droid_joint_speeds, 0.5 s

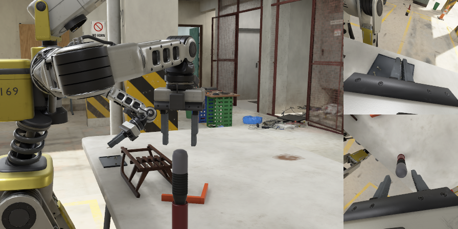R joints 133 86 -122 128 -81 97 -19, 312 -345 249, 0 0 -100, 87 -50 0, 56. L joints 67 59 -99 78 -72 111 -154, 271 376 74, -83 -10 -55, -12 99 0, 6. Torso joints 410. Base. Camera 22 -1134 447, 32 93 -16, 95 -32 0

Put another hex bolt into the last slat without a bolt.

[0.00, 0.00, 0.00, 0.00, 0.00, 0.00, 0.00, 0.49, 0.20, 0.31, 0.26, 0.73, 0.19, -0.35, 0.89, 0.96, 0.000, 0.000, 0.000, 0.000]
